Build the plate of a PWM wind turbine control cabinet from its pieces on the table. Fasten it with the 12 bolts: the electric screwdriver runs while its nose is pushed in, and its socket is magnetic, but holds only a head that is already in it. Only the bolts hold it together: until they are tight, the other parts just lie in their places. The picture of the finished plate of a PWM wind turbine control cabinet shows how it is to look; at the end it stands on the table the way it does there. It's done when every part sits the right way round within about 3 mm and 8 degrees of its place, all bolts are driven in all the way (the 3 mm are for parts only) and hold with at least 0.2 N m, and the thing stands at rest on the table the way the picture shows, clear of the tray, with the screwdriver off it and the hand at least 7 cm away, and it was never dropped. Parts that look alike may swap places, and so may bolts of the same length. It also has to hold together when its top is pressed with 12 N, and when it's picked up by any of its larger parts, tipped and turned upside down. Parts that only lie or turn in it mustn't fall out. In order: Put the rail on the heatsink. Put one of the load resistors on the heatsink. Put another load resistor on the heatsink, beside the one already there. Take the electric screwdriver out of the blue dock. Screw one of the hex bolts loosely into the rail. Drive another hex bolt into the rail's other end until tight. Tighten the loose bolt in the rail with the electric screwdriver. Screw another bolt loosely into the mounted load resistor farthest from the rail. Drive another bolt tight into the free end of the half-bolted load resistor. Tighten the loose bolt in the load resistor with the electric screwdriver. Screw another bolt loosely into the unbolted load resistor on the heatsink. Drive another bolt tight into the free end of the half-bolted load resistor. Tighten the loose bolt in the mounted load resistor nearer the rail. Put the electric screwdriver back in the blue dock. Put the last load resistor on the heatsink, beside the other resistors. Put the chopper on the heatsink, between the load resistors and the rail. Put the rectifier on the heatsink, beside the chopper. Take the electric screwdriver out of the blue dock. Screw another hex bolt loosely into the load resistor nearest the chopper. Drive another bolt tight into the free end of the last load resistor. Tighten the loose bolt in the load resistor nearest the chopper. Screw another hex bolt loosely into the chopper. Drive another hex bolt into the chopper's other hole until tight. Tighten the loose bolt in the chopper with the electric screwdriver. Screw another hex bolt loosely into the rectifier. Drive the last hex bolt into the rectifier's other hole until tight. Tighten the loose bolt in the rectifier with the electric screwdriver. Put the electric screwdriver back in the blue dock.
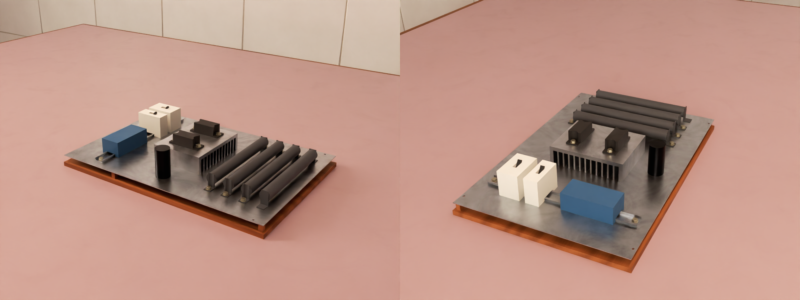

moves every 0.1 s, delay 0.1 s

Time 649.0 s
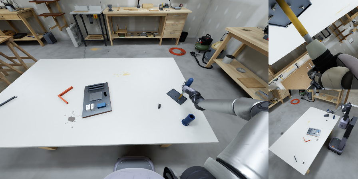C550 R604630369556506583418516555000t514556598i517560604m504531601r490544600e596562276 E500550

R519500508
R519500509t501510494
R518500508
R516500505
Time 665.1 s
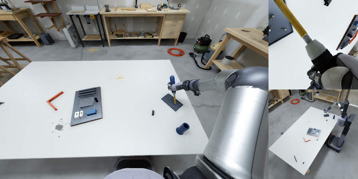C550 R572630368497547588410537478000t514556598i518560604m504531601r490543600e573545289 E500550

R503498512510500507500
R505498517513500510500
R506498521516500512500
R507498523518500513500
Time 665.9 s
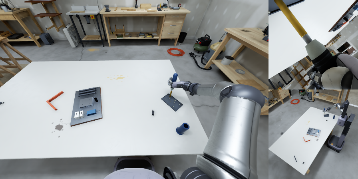C550 R575629381490517598403521487000t514556598i518560604m504531601r490543600e582562290 E500550

R503498508508500505500
R501498504505500503500
hold
Ri499492499
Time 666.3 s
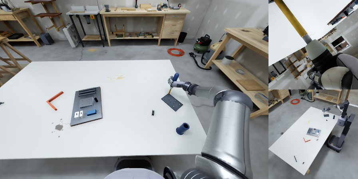C550 R576629384490507599402516489000t514556598i518560604m504531601r490543600e582570291 E500550

hold
hold
Ri499492498
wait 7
R499499499
R499500499
R499501499
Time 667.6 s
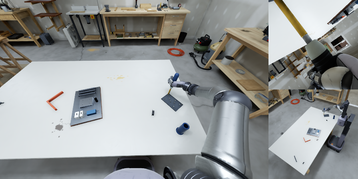C550 R576629384490506599402516489000t514556598i517560605m504531601r490543600e582571291 E500550

R499501499
hold
R499500498
R499500496
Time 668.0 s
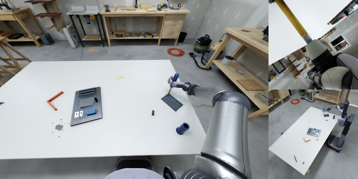C550 R576630384490506599402516489000t514556598i517560605m504531601r490543600e582572292 E500550

R500500493
R500500489
R498500487
R492499489
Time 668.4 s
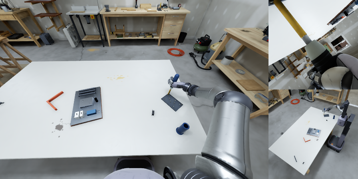C550 R576630382490506599402516489000t514556598i517560604m504531601r490543600e583571291 E500550

R488499493
R488499498
R492499502
R497499505
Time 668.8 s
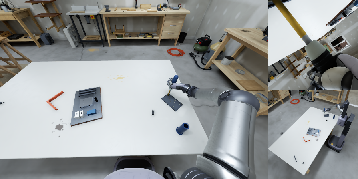C550 R574630380490506599402516489000t514556598i517560604m504531601r490543600e584568290 E500550

R501498507
R504498507
R505499506
R505499505
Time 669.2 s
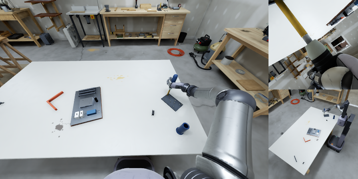C550 R574630382490507599402516489000t514556598i517560604m504531601r490543600e583569291 E500550

R505499504t502511493
R504499503
R503499502
R501499501t502510494
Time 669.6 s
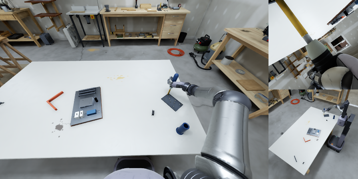C550 R576630384490506599402516489000t514556598i517560605m504531601r490543600e582571292 E500550

hold
Rr500501500
hold
hold
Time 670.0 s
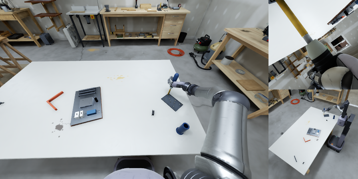C550 R576630384490507599402516489000t514556598i517560604m504531601r490543600e582572292 E500550

Rr500499500
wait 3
R499498499500500500500r500501500
R499496499
R498493498
R498491497r500499500
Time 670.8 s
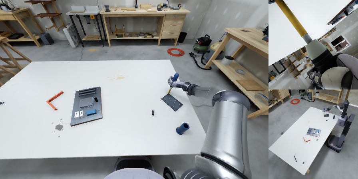C550 R576630384490507599402516489000t514556598i517560604m504531601r490544600e582571292 E500550

R497489496
R497491496
hold
R497498496499497498500
